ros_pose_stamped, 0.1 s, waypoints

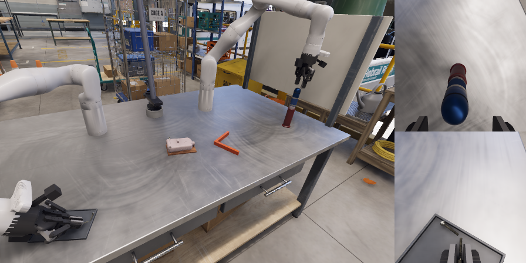R 592 -470 33, -7 70 -71, 100 9 0, 6. L 472 635 264, 0 0 -100, 87 -50 0, 63. Camera 1053 -381 554, -71 47 -52, 52 85 6
right_pose: {position: {x: 0.5924, y: -0.4701, z: 0.0332}, orientation: {x: -0.623, y: -0.682, z: -0.257, w: 0.283}}
right_gripper: {position: 0.0063}
left_pose: {position: {x: 0.4716, y: 0.6345, z: 0.2641}, orientation: {x: -0.866, y: -0.500, z: 0.001, w: 0.001}}
left_gripper: {position: 0.0625}

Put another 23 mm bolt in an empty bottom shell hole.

right_pose: {position: {x: 0.5916, y: -0.4654, z: 0.0478}, orientation: {x: -0.627, y: -0.681, z: -0.259, w: 0.278}}
right_gripper: {position: 0.0060}
left_pose: {position: {x: 0.4712, y: 0.6343, z: 0.2650}, orientation: {x: -0.866, y: -0.499, z: 0.002, w: 0.000}}
